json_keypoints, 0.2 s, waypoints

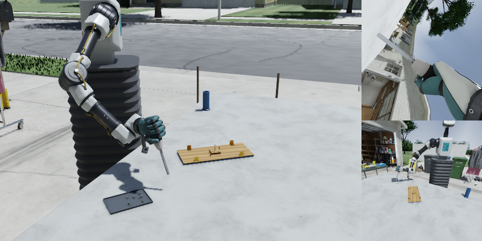R 194 -701 210, -25 -96 13, 95 -22 22, 0, tips 35 63 103, 20 37 69, 5 35 69, -9 32 64, -22 31 61. Base. Camera 208 -1821 692, 8 93 -35, 100 -9 -1
{"arm": {"points": [224.1, -586.3, 194.6, 184.1, -699.1, 208.0, 203.1, -703.5, 212.5], "thumb": [35.4, 63.4, 102.7], "index": [19.6, 36.6, 68.6], "middle": [5.4, 34.6, 69.1], "ring": [-9.3, 31.6, 63.7], "little": [-22.3, 31.0, 60.8]}, "base": [0.0, 0.0, 0.000]}

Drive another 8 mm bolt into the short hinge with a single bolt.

{"arm": {"points": [207.8, -610.9, 190.8, 151.2, -716.5, 202.4, 169.4, -724.0, 205.7], "thumb": [34.7, 64.9, 101.9], "index": [20.5, 45.3, 55.3], "middle": [5.4, 44.6, 61.1], "ring": [-10.5, 43.5, 54.5], "little": [-20.9, 39.1, 47.9]}, "base": [0.0, -0.1, 0.000]}
